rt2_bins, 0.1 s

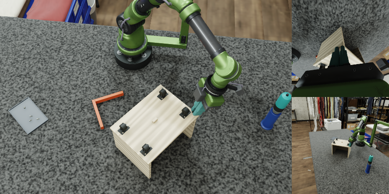R 359 282 186, 12 -28 -95, 92 38 0, 6. Camera 894 192 1108, -52 -8 -85, -13 99 -1

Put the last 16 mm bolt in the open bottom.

0 128 128 128 128 128 128 198
